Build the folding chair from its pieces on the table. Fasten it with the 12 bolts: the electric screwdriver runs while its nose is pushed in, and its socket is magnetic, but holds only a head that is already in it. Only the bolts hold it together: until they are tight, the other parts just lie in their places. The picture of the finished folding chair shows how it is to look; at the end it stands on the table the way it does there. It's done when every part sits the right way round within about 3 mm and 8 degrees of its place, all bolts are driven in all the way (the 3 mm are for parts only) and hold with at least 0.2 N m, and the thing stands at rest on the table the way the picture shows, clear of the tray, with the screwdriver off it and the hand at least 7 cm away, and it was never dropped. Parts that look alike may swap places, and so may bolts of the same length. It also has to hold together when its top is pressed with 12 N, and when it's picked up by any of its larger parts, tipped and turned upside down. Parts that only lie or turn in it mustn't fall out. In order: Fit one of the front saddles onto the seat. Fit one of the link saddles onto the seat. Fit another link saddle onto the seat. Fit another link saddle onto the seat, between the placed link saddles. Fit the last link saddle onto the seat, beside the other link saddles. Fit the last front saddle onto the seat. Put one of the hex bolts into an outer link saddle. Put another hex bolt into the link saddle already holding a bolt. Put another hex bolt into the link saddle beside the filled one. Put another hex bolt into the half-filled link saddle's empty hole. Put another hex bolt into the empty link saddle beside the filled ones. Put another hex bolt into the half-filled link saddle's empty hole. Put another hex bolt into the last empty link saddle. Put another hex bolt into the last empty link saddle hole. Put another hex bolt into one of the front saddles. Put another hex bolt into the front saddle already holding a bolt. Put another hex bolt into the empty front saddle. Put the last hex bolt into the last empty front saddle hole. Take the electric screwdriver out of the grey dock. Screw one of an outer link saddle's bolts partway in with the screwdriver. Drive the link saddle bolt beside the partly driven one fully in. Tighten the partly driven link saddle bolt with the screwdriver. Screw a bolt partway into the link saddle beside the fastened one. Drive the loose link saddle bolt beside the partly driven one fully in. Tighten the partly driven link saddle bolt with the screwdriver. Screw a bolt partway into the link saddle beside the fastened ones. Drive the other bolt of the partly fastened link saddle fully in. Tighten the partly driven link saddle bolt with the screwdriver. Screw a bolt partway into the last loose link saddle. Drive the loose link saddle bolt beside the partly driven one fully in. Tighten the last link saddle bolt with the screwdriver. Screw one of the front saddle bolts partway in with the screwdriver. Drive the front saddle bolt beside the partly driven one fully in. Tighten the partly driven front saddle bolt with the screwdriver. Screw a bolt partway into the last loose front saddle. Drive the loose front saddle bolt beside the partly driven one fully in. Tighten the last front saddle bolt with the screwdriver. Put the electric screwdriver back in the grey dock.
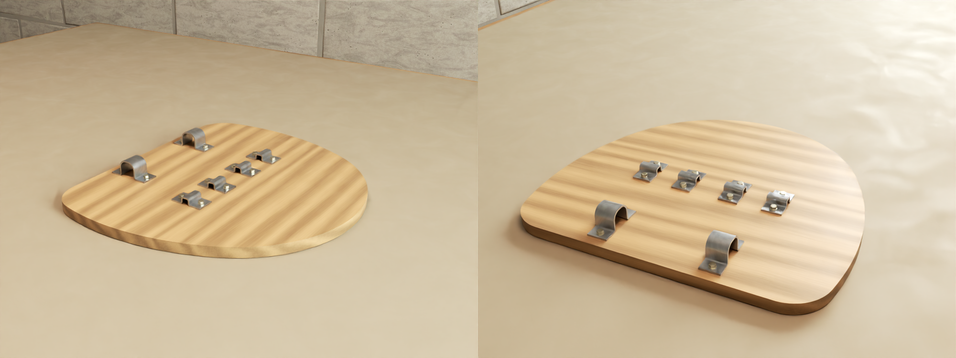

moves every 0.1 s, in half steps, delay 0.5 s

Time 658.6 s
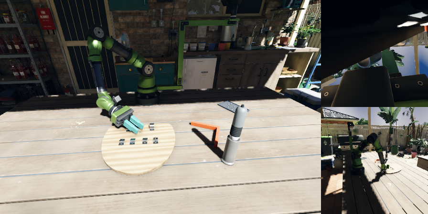C527 R475597383579537451553500585031e424504442

hold
hold
hold
hold
R500500500500500500503
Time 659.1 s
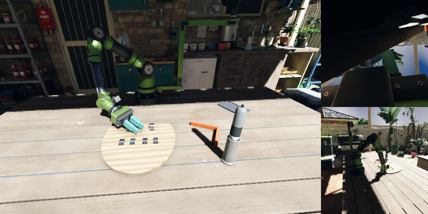C527 R475597383579537451553500585028e423504442

hold
hold
R500500500500500500497
hold
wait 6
R500500500500500500503
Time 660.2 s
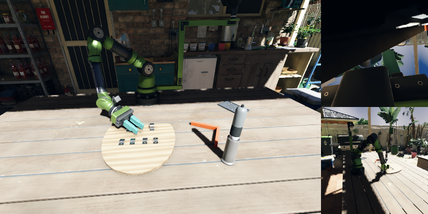C527 R475597383579537451553500585027e424504442

hold
hold
R500500500500500500497
hold
R500500500500500500497
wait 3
Re507496495
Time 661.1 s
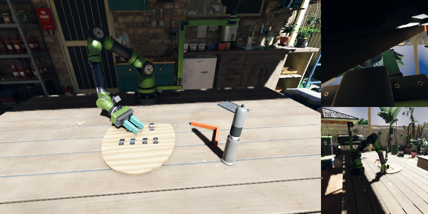C527 R475597383579537451553500585030e424504442

R500502500500500500503
Re509496489
R500504500500498500500
R500504500e511498488
R500504500499498502503
R500500500499500502497
R500500500
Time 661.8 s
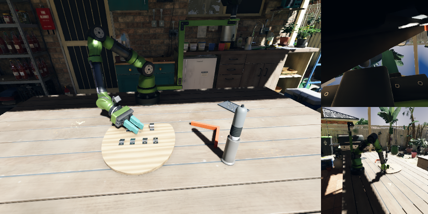C527 R475597383579537451553500585027e425504441

hold
hold
hold
hold
hold
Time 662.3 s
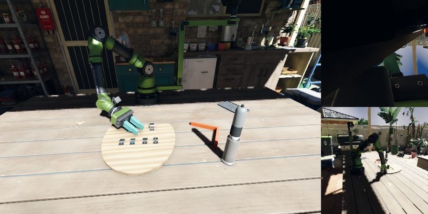C527 R475598383579538452552501585031e426504439

hold
R500500500500500500503
hold
R500500500500500500493
hold
hold
R500500500500500500493
R500500500500500500493
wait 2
